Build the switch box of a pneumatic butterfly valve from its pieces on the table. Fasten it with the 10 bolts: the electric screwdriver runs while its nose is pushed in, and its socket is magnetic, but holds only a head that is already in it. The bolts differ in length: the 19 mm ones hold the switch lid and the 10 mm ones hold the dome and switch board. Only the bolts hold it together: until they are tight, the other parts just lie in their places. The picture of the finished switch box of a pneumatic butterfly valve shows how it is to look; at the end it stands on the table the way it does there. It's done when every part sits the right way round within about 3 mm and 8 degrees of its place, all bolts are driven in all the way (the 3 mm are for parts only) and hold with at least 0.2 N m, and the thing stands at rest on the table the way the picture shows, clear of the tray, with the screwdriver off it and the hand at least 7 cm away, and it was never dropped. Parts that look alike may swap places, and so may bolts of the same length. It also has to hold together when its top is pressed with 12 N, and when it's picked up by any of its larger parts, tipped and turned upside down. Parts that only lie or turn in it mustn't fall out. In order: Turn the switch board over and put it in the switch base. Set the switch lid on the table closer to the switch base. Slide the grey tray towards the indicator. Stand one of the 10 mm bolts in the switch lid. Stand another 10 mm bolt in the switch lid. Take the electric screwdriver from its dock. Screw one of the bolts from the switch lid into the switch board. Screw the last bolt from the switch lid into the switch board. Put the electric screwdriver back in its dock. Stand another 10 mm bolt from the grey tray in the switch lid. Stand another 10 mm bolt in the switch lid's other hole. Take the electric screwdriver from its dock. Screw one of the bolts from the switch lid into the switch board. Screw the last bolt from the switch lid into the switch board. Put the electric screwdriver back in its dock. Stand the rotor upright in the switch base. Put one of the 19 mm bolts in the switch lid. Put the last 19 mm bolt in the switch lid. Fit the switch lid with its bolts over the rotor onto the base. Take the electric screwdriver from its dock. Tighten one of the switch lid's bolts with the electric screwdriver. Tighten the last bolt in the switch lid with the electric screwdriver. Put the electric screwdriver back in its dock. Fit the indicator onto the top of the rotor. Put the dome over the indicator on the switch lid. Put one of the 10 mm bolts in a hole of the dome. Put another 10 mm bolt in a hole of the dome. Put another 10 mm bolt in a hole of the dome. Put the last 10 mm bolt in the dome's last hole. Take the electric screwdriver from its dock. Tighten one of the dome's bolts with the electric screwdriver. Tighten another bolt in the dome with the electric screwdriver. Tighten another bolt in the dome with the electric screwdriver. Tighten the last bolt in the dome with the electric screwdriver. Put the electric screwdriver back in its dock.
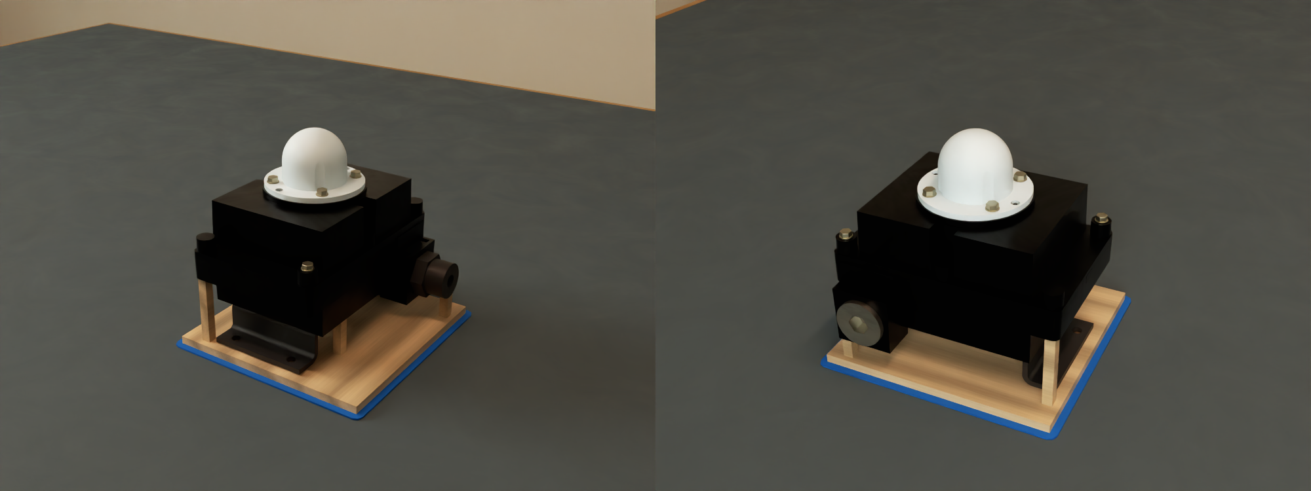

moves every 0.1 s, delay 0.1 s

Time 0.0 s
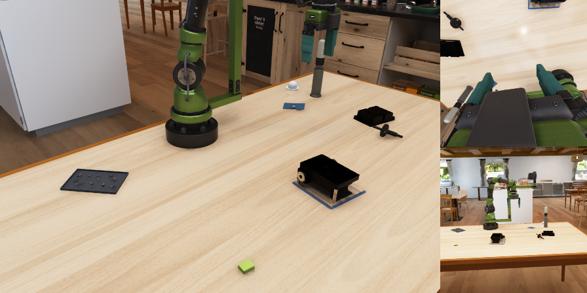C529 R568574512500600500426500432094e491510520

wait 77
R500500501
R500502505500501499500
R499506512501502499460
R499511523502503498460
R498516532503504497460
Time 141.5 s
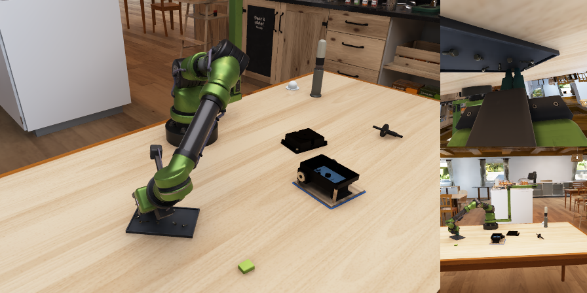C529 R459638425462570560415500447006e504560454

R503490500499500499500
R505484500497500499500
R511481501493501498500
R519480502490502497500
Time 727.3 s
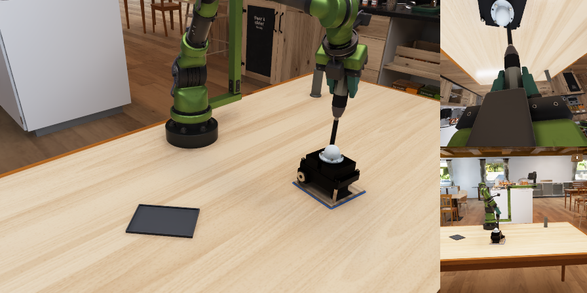C529 R572578458530585544417500556035e496522482

hold
hold
R500505501
hold
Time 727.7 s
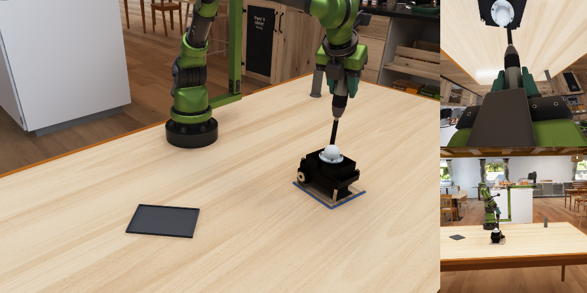C529 R572578458530585544417500556035e496522482

hold
hold
hold
hold
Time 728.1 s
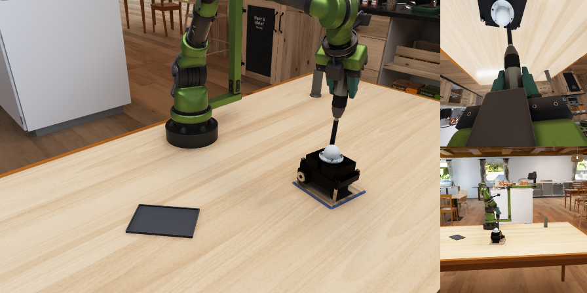C529 R572579458530585544417500556035e496522482

hold
hold
hold
hold
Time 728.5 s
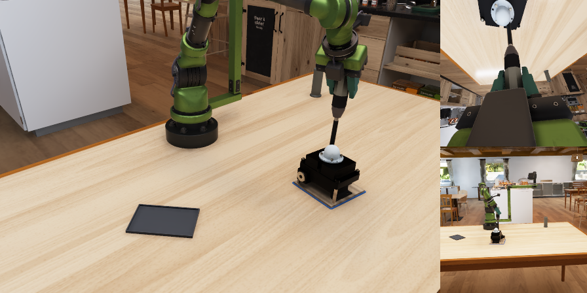C529 R572579458530585544417501555035e496522482

hold
hold
hold
hold
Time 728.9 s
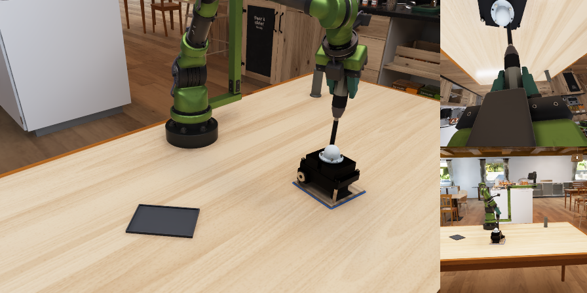C529 R572579458530585544417501556035e496522482

hold
hold
hold
hold
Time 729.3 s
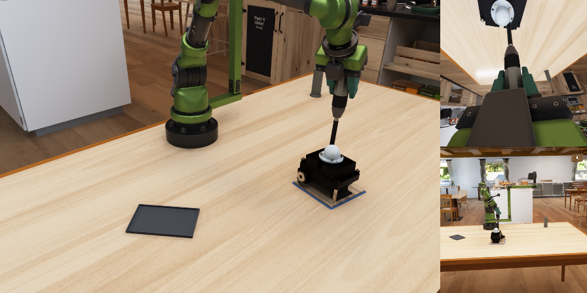C529 R572579458530585544417501556035e496522482

hold
R500503501
R500501500
R500500500
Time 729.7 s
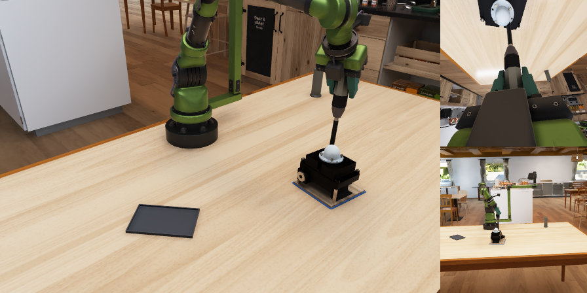C529 R572578458530585544417501556035e496522482

R500500500
R500501501
hold
hold
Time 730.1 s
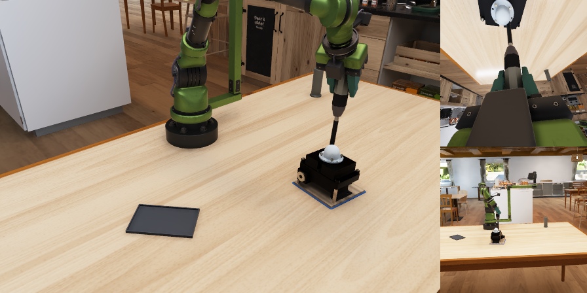C529 R572578458530585544417500556035e496522482

hold
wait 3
R500500500
R500498500
R500493500
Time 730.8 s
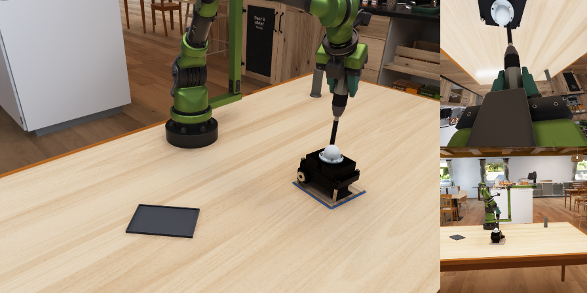C529 R572578458530585544417500556035e496522482

R500487499
R499481496
R497481490
R496485483500500499500
